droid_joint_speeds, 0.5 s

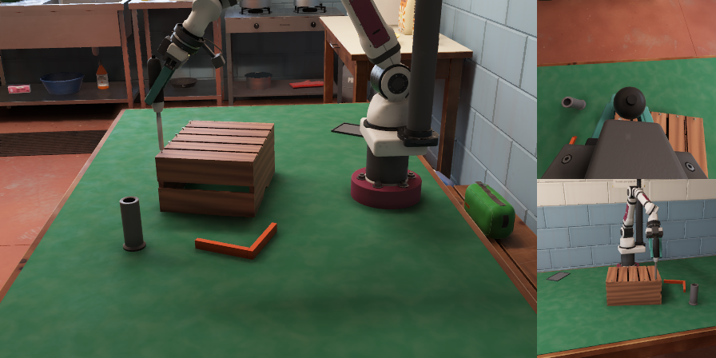R joints -6 22 92 -26 39 17, 544 24 1031, 56 -9 -82, -16 -99 0, 31. Camera 329 1348 1376, -3 -92 -39, -100 4 -2

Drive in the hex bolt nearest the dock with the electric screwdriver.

[-0.01, 0.02, 0.03, -0.01, -0.05, 0.05, 1.00]
